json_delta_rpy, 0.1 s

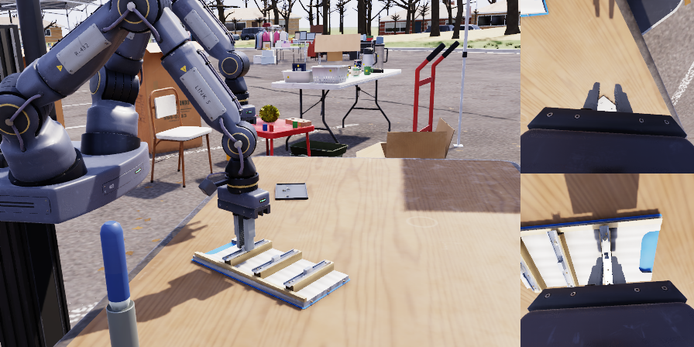R 517 -154 804, 0 -1 -100, -85 52 -1, 14. L 422 170 931, 0 0 -100, -76 65 0, 26. Base. Camera 775 -1106 1231, -22 94 -27, 98 22 -4

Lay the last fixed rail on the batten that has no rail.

{"right": {"position": {"x": -0.1, "y": 0.4, "z": -0.6}, "grip": 0.18}}
